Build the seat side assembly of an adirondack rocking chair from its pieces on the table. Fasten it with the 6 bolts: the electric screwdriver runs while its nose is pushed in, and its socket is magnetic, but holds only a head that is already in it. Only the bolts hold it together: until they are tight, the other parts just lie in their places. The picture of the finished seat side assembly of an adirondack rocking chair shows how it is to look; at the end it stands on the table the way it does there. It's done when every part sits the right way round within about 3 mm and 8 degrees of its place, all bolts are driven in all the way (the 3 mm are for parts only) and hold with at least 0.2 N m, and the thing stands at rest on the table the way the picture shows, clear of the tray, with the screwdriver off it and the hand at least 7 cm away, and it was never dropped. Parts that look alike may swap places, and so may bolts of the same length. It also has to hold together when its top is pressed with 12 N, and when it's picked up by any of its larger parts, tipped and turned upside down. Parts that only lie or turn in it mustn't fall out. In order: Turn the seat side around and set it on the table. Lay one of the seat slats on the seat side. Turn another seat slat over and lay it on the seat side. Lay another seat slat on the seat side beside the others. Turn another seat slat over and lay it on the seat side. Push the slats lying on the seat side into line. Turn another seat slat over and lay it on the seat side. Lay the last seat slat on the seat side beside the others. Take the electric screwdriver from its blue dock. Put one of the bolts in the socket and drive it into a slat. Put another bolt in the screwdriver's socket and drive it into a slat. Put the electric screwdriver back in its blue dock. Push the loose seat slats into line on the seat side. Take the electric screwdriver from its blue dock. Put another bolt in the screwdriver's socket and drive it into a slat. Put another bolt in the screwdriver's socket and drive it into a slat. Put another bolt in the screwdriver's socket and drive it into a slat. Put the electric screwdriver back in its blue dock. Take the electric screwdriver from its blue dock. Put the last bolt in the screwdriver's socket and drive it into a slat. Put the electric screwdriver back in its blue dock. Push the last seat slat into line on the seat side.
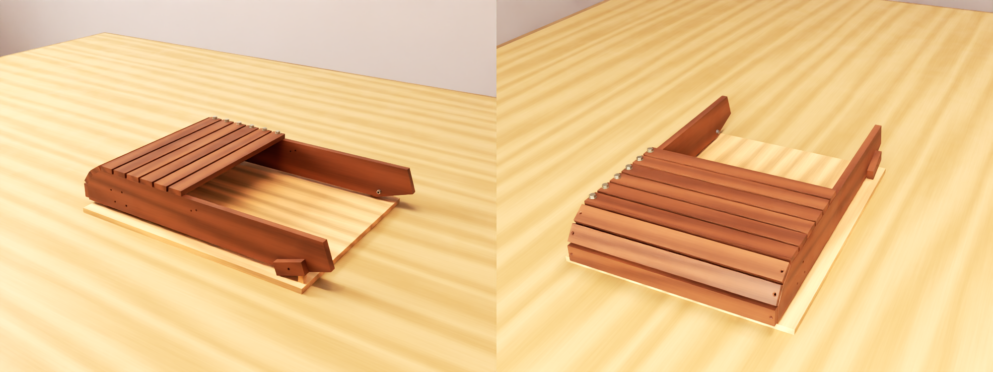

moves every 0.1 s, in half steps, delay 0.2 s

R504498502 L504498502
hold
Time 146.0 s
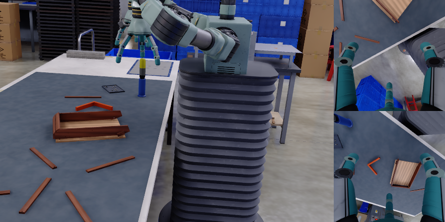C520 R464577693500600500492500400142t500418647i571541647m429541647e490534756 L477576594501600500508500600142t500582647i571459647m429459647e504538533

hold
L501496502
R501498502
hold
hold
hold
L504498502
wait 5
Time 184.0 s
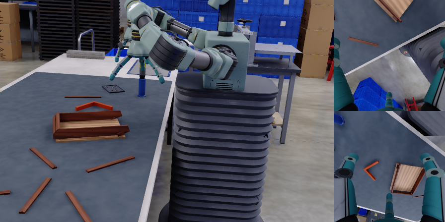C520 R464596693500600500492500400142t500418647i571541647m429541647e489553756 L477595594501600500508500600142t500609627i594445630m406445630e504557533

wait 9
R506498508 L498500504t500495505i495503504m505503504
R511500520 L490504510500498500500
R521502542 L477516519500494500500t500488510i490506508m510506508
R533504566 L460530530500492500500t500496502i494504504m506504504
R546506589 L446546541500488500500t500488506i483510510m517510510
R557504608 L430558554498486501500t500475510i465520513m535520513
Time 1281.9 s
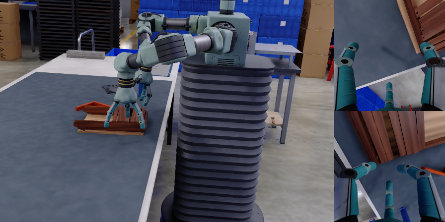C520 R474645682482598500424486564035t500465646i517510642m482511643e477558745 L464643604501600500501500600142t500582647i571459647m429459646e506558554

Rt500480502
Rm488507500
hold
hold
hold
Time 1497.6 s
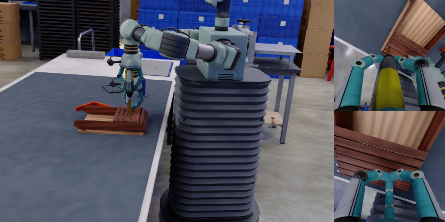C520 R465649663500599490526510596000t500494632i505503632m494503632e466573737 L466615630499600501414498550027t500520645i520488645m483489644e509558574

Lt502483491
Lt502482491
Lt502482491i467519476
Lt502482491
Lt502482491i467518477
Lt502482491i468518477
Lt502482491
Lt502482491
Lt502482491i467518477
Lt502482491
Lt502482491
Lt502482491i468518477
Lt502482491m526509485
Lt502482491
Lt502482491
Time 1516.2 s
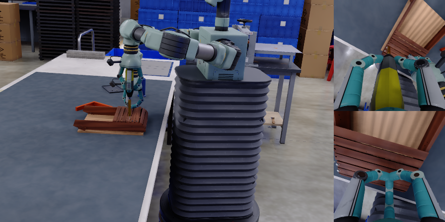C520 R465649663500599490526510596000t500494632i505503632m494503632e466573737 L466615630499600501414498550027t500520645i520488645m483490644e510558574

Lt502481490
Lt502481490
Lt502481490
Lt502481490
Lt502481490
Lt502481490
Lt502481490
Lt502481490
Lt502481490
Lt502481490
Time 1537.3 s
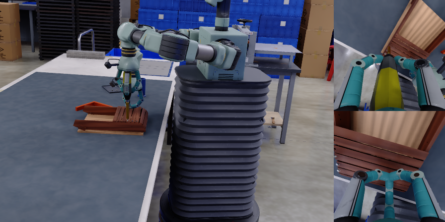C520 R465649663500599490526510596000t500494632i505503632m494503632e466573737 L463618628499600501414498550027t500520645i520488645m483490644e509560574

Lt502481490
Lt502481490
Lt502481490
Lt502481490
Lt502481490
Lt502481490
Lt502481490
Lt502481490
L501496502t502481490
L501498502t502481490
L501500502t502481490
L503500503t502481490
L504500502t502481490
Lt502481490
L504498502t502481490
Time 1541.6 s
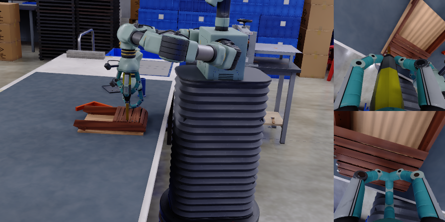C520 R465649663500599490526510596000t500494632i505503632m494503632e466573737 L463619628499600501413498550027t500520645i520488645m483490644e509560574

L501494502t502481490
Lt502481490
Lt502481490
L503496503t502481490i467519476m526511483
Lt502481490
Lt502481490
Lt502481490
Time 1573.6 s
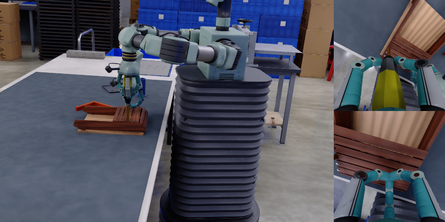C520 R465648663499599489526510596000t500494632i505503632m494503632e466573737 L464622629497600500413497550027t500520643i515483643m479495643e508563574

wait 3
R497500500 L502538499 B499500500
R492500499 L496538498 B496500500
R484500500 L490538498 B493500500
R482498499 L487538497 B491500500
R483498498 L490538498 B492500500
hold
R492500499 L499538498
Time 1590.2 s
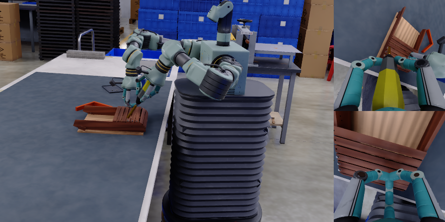C520 R465646663500599490526510596000t500494632i505503632m494503632e471578740 L479620623450585519428447545026t500520644i515484644m479495644e545584555

R488416561500498500500t500494499i504503499m497502499 L487392560504504492500
R484434585501496502500t500491500i508505500m493504500 L481402582507506487500e418430554
R482456605503496500500m493504501 L475420603511508481500
R479478623503494500500 L469434620512510477500
R477490634 L463442633515510475500
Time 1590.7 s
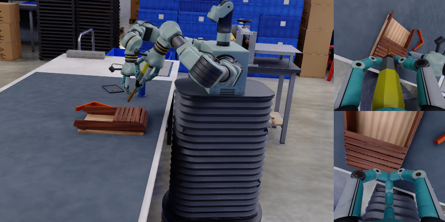C520 R462631673499599490525510596007t500488632i510506632m490505631e473568751 L477601633455586522426450545026t500520644i516484644m479495644e532572563

R476496635503494500500 L461444637515510475500
R476496635503494500500 L463446638517510473500
R475496634504492499500 L466446636516510472500
R471496636504494499500 L469448636516512472500
R470496638503494500500 L469448636514512473500
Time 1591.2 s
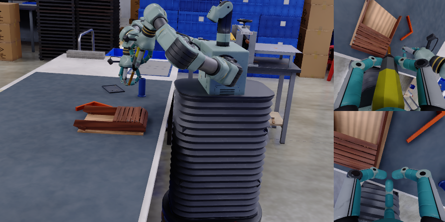C520 R457630699499600491522509597014t500485632i513508633m487507632e477567774 L469591659472590534421459546026t500520644i516484644m480495644e511563582

R471496642503494500500 L469450630515512475500
R474496642503494500500 L473456619514510479500
R475496641504494502500 L478464600512508480500
R474496639504494502500 L485472574509506485500
R474498639506494501500 L491478549507504489500
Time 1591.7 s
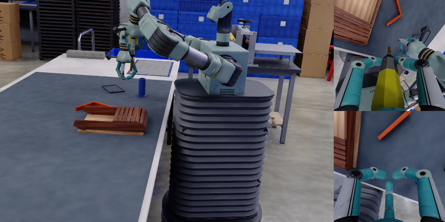C520 R450629726500600493517507598014t500485632i513508633m487507632e485567794 L463582684492590544418469548026t500520644i516484644m480495644e497558604

R474496639504494499500
R474496637504494499500
R473498635503494500500
R472500634504494502500
R470500635504494502500
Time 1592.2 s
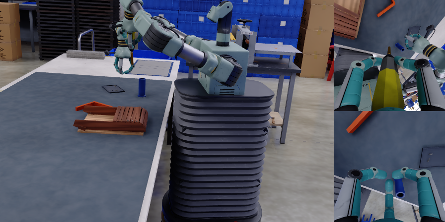C520 R444629754500600495513505599014t500485632i513508633m487507632e495569808 L461579693498588547418472549026t500520644i516484644m480495644e494557611

R471498636504494502500
R474496639504494499500
R475494641506494501500
R475494641506492501500
R477498637
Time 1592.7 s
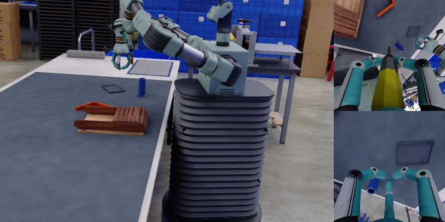C520 R438630781500600497509503600014t500485632i513508633m487507632e502571816 L461579693498588547418472549026t500520644i516484644m480495644e494557610

R478508626503494500500
R483520609503496500500
R484538582503496500500 Li471524476
R488556556
R493574529
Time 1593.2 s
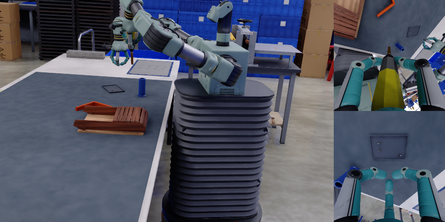C520 R433632807500600499505501600014t500485632i513508633m487507632e503573818 L461579693498588547418472549026t500520644i516484644m480495644e494557610

R497584513
R498582501
R502572496
R503554495 Li470523476
R503536495
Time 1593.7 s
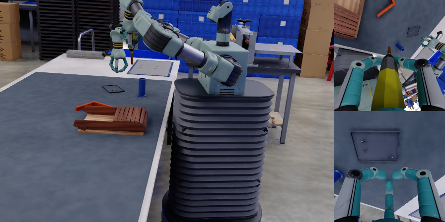C520 R431647812500600500504500600014t500485632i513508633m487507632e502581819 L461579693498588547418472549026t500520644i516484644m480495644e495557610

R503518495
R503506497
R503500497
hold
hold
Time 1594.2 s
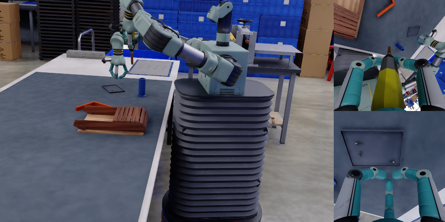C520 R431653812500600500504500600014t500485632i513508633m487507632e501584819 L461579693498588547418472549026t500520644i516484644m480495644e495557610

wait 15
Lt501477487
Lt501477487
Lt501477487
Lt501477487
Lt501477487
Lt501477487m533512479
Lt501477487
Lt501477487
Lt501477487
Lt501477487
Lt501477487
Lt501477487
Lt501477487
Lt501477487
Lt501477487
Lt501477487
Lt501477487
Lt501477487
Lt501477487
Lt501477487
Lt501477487
Lt501477487
Lt501477487
Lt501477487
Lt501477487
Lt501477487
Lt501477487
Lt501477487
Lt501477487
Lt501477487
Lt501477487
Lt501477487
Lt501477487
hold
Lt501477488
Lt501477488
Lt501477487
Lt501477487
Lt501477487
Lt501477487m532511479
Lt501477487
Lt501477487
Lt501477487
Lt501477487
Lt501477487
Lt501477487
Lt501477487
R502498499500500503500t500496500i504502500m497502500 Lt501477487
R492508496494500512500t500495500m496503500 Lt501477487
R481520495489500524500i504502500 Lt501477487
R473536496482500535500 Lt501477487
R472544497480500539500 Lt501477487
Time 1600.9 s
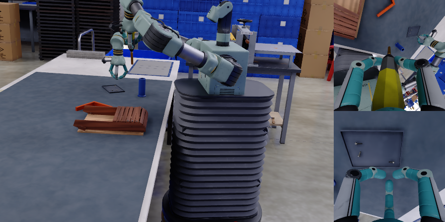C520 R431654811497600498504502600021t500481632i516509632m484509632e503585820 L461579693498588547418472549026t500520644i516484644m480495644e495557610

R480542498484500531500 Lt501477487
R490534498 Lt501477487
R496524498 Lt501477487
R497516497 Lt501477487
R496508495 Lt501477487
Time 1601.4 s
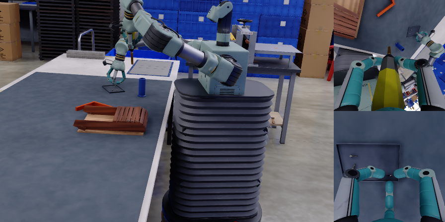C520 R425662811478597488503513599024t500480632i517510633m483510633e508592825 L461579693498588547418472549026t500520644i516484644m480495644e495557610

R495504494e486498489 Lt501477487
R492502493 Lt501477487
R490502490 Lt501477487
R490496490m499500502 Lt501477487
R491490492 Lt501477487
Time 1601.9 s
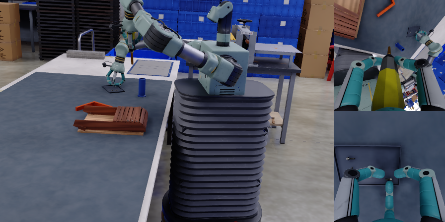C520 R424664810477597488503513599023t500480632i517510633m484510631e506592824 L461579693498588547418472549026t500520644i516484644m480495644e495558611

R495486494m498500502 Lt501477487
R499482496m499500502 Lt501477487
Rm500500501 Lt501477487
Rm500500499 Lt501477487
Lt501477487
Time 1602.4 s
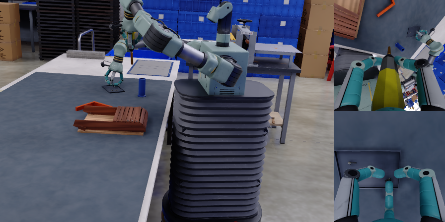C520 R422663809478597488502513599025t500480632i517510633m482510634e505591823 L461579693498588547418472549026t500520644i516484644m480495644e495557611

Lt501477487m532512479
Lt501477487
Lt501477487i470523475
Lt501477487
Lt501477487
Lt501477487
Lt501477487
Lt501477487
Lt501477487
Lt501477487
Lt501477487
Lt501477487
R503494497t500505500i496498500m504498500 Lt501477487
R505486496505500493500t500502500i497499499m502499499 Lt501477487
R507476492509500485500t500504498i494497497m506497497 Lt501477487
R510464490514500476500t500506496i490495494m510495494 Lt501477487m532511480
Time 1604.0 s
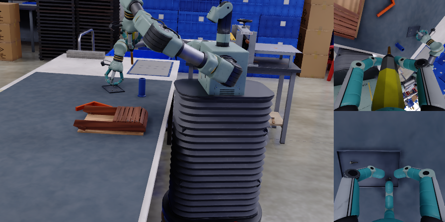C520 R422662809477597488502513599021t500482632i516509633m484509632e505591823 L461579693498588547418472549026t500520644i516484644m480495644e495557610

R511456488516500469500t500507496i490494494m510494494 Lt501477487
R514458489516500469500 Lt501477487
R512462490514500473500t500504499i496497498m504498498 Lt501477487
R509474492511500481500t500495504i507504505m494504506 Lt501477487
Lt501477487
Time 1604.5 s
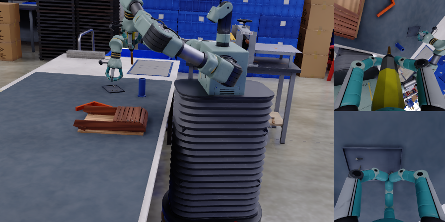C520 R424656808494600497504504600001t500489628i507503627m493503627e497585815 L461579693498588547418472549026t500520644i516484644m480495644e495557610

Rm494504505 Lt501477487
Ri503502502 Lt501477487m531512480
Lt501477487
Lt501477487
Lt501477487i469523475
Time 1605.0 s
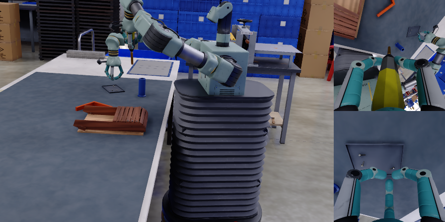C520 R425654807500600500504500600015t500484632i513507632m487507632e495583813 L461579693498588547418472549026t500520644i516484644m480496644e495557611

Lt501477487
Lt501477487
Lt501477487
Lt501477487m531511480
Lt501477487
Lt501477487
Lt501477487
Lt501477487
Lt501477487
Lt501477487
Lt501477487
Lt501477487
Lt501477487i470524475
Lt501477487
Lt501477487
Lt501477487
Lt501477487
Lt501477487
Lt501477487
Lt501477487
Lt501477487
Lt501477487
Lt501477487
Lt501477487
Lt501477487
Lt501477487
Lt501477487
Lt501477487m531510481
Lt501477487
Lt501477487
Lt501477487
Lt501477487
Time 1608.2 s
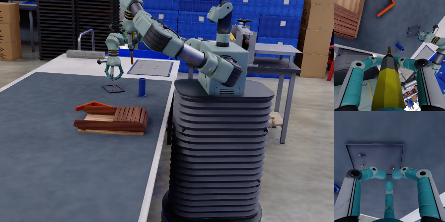C520 R425654807500600500504500600015t500484632i513507632m487507632e495583813 L461579693498588547418472549026t500520644i516484644m480496644e495557611

Lt501477487
Lt501477487i469524474
Lt501477487
Lt501477487
Lt501477487
Lt501477487
Lt501477487
Lt501477487
Lt501477487
Lt501477487
Lt501477487
Lt501477487
Lt501477487
Lt501477487
Lt501477487
Lt501477487
Lt501477487
Lt501477487
Lt501477487
Lt501477487
Lt501477487
Lt501477487
Lt501477487
Lt501477487
Lt501477487
Lt501477487
Lt501477487
Lt501477487
Lt501477487
Lt501477487
Lt501477487
Lt501477487
Lt501477487
R503498500500502500500 Lt501477487
R503500500500514500500 Lt501477487
R503504500500532500500 Lt501477487
R503508500501560502500 Lt501477487
R504514502501582502500 Lt501477487
R508518504501598502500 Lt501477487
R509520505498604501500 Lt501477487
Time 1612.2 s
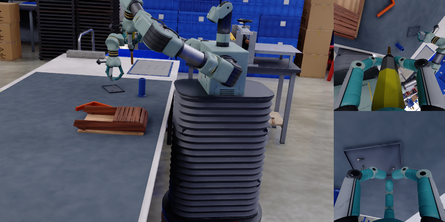C520 R425655808500600500529500596015t500484632i513507632m487507632e495584813 L461579693498588547418472549026t500520644i516484644m480496644e495557611

R511518504498606501500 Lt501477487
R513522503498600501500 Lt501477487
R511526501500580500500 Lt501477487
R507532499500556500500 Lt501477487m530510482
R504532499 Lt501477487
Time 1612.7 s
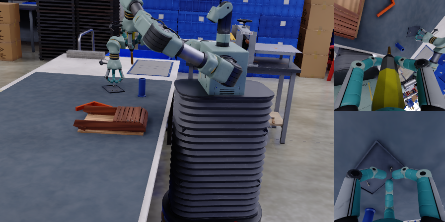C520 R427660809499600500583501556015t500484632i513507632m487507632e496588815 L461579693498588547418472549026t500520644i516484644m480496644e495557611

R502528499500514500500 Lt501477487
R502518499 Lt501477487
R502510499t500504500i497498500m503498500 Lt502477487
Rt500502499i498499499m502499499 Lt502477487
Rt500504498i494497497m506497497 Lt502477487
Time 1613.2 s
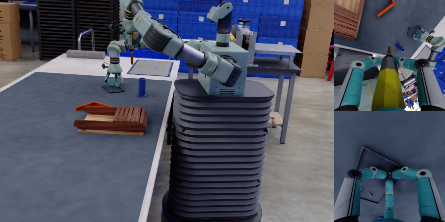C520 R427666809500600500590500545014t500485632i513507632m487507632e496591815 L461579693498588547418472549026t500520644i516484644m480496644e495557610

Rt500507496i491495494m509495494 Lt502477487
Rt500507496i490495493m510495493 Lt502477487
Rt500506497i493496495m507496495 Lt502477487
Rt500502500i496497498m504498499 Lt502477487i469525474
Rt500500501i499499500m500500501 Lt502477487
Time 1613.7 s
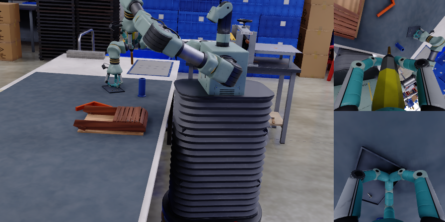C520 R427667809500600500589500545000t500491629i507504629m494503629e496591815 L461579693498588547418472549026t500520644i516484644m480496644e495557611

Rt500500501i499499500m501500501 Lt502477487
Ri498499499 Lt502477487
Rt500501500i498499499 Lt502477487
Lt502477487
Lt502477487
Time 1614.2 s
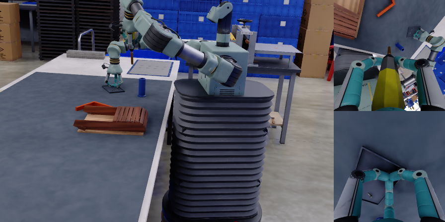C520 R427666809500600500589500545000t500491630i507504630m494503630e496591815 L461579693498588547418472549026t500520644i516484644m480496644e495557610

Rm502499499 Lt502477487
Lt502477487
Lt502477487
Lt502477487
Lt502477487
Lt502477487
Lt502477487
Lt502477487
Lt502477487
Lt502477487
Lt502477487
Lt502477487
Lt502477487
Lt502477487
Lt502477487
Lt502477487
Lt502477487
Lt502477487
Lt502477487
Lt502477487
Lt502477487
Lt502477487
Lt502477487
R503494500 Lt502477487
R503486500 Lt502477487
R502472499 Lt502477487
R502454493500498500500 Lt502477487
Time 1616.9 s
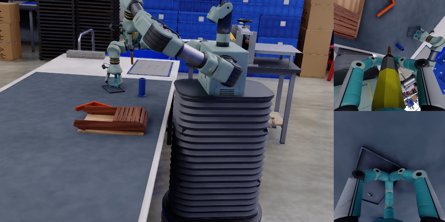C520 R427666809500600500589500545000t500491631i507504631m494503630e496591815 L461579693498588547418472549026t500520644i516484644m480496644e495557611

R508436481496488501500 Lt502477487
R515424467491476502500 Lt502477487
R527426445483458504500 Lt502477487
R537436421474440506500 Lt502477487
R545452399466424509500 Lt502477487
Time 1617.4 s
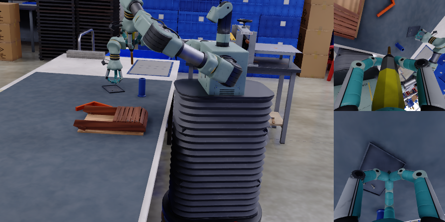C520 R428657806499600497586502551000t500491631i507504631m494503630e498586817 L461579693498588547418472549026t500520644i516484644m480496644e495557610

R549464386462412513500 Lt502477487
R553474378458408518500 Lt502477487
R552478373456406525500 Lt502477487
R552478373456406531500e519518518 L502500499t502477487
R549478373456408538500 L503506503t502477487
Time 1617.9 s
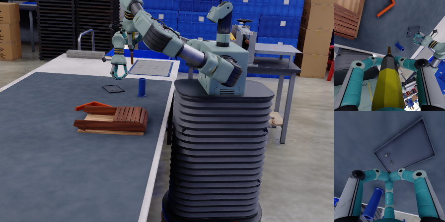C520 R436649786499597474548523585000t500491631i507504631m494503630e505586822 L461579693498588547418472549026t500520644i516484644m480496644e495557611

R548474371456410544500 L500516510t502477487
R548474371457414548500 L501528514t502477487
R552472370455418552500 L502536522t502477487
R555472371456420556500 L503544526t502477487
R559476370455424562500 L504546527t502477487
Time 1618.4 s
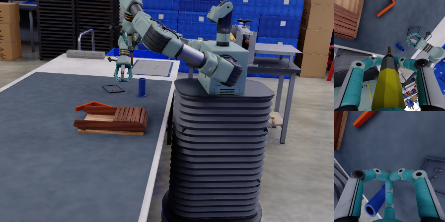C520 R445644760500585447482552583000t500491631i507504631m494503630e508590825 L461582695498588547418472549026t500520644i516484644m480496644e493560611

R558478371456430564500 L503546529t502477487m530509483
R552480380459438564500e495534497 L504548530t502477487
R544480395464448557500 L502548532t502477487
R531482421472462545500 L502548532t502477487
R522486444480474532500 L501540527t502477487
